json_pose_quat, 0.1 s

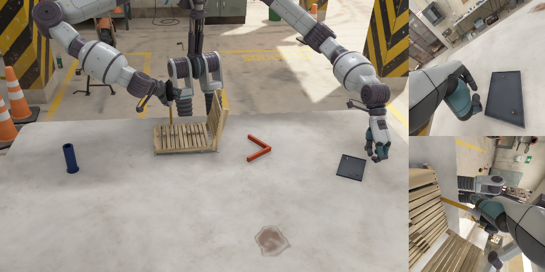R 292 -214 161, 31 85 -43, -95 27 -14, 0, tips 86 117 98, 31 58 100, 7 49 87. L 868 332 49, 0 -1 -100, -96 28 0, 2, tips 24 -42 133, 27 -74 135, 9 -54 93. Base. Camera 1711 -815 966, -75 37 -54, 44 90 0
{"right": {"position": [0.292, -0.214, 0.161], "rotation": [0.460, -0.538, 0.652, 0.270], "gripper": 0.000, "thumb": [0.086, 0.117, 0.098], "index": [0.031, 0.058, 0.100], "middle": [0.007, 0.049, 0.087]}, "left": {"position": [0.868, 0.332, 0.049], "rotation": [0.001, 0.602, -0.799, 0.003], "gripper": 0.002, "thumb": [0.024, -0.042, 0.133], "index": [0.027, -0.074, 0.135], "middle": [0.009, -0.054, 0.093]}, "base": [0.000, 0.000, 0.000]}

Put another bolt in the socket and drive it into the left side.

{"right": {"position": [0.292, -0.214, 0.160], "rotation": [0.460, -0.539, 0.653, 0.269], "thumb": [0.083, 0.118, 0.098], "index": [0.031, 0.058, 0.096], "middle": [0.007, 0.051, 0.081]}, "left": {"position": [0.859, 0.329, 0.047], "rotation": [0.001, 0.595, -0.804, 0.003]}}
